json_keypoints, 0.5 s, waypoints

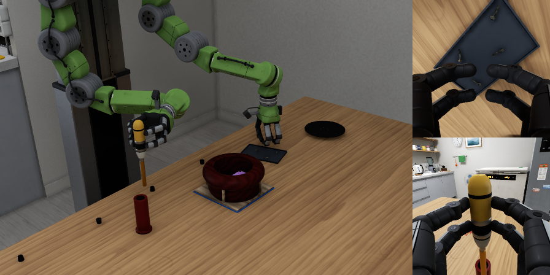R 487 -261 271, 42 -91 1, -91 -42 -1, 22, tips 18 -20 145, 18 18 145, -18 19 145, -18 -19 145. L 491 290 44, 0 0 -100, -86 50 0, 11, tips 19 13 130, 18 -13 131, -18 -14 130, -18 13 130. Base. Camera 1526 -1045 883, -64 64 -43, 72 69 -4
{"right": {"points": [435.9, -151.9, 269.6, 505.7, -251.8, 270.8, 467.6, -269.6, 270.3], "thumb": [18.2, -19.7, 145.3], "index": [18.4, 18.4, 145.2], "middle": [-18.4, 18.9, 145.1], "ring": [-18.4, -19.1, 145.3]}, "left": {"points": [490.5, 290.3, 164.2, 477.5, 298.0, 44.1, 504.2, 282.4, 44.2], "thumb": [18.6, 13.4, 130.5], "index": [18.4, -13.5, 130.7], "middle": [-18.4, -13.6, 130.3], "ring": [-18.4, 13.4, 130.4]}, "base": [0.0, 0.0, 0.000]}

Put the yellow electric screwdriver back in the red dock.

{"right": {"points": [452.3, -181.3, 255.8, 515.3, -284.3, 257.0, 490.9, -295.7, 256.6], "thumb": [18.0, 9.0, 130.5], "index": [17.4, -20.6, 123.2], "middle": [-19.4, -21.1, 122.1], "ring": [-19.4, 21.9, 119.3]}, "left": {"points": [490.4, 290.3, 164.2, 477.4, 298.0, 44.2, 504.2, 282.3, 44.3], "thumb": [18.6, 13.3, 130.5], "index": [18.4, -13.4, 130.6], "middle": [-18.4, -13.3, 130.2], "ring": [-18.4, 13.2, 130.4]}, "base": [-0.1, -0.1, 0.000]}
